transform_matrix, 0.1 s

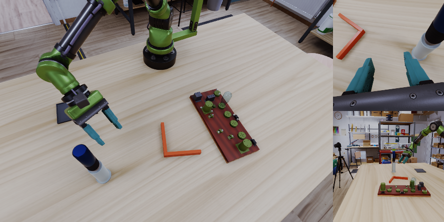R 351 -380 121, 61 24 -75, 36 -93 -1, 58. Camera 622 -380 588, -45 34 -83, 52 85 7
matrix: 0.704 0.362 0.611 0.351 0.269 -0.932 0.242 -0.380 0.657 -0.005 -0.754 0.121; gripper: 0.058

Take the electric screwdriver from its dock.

matrix: 0.661 0.346 0.665 0.360 0.238 -0.938 0.252 -0.423 0.711 -0.008 -0.703 0.126
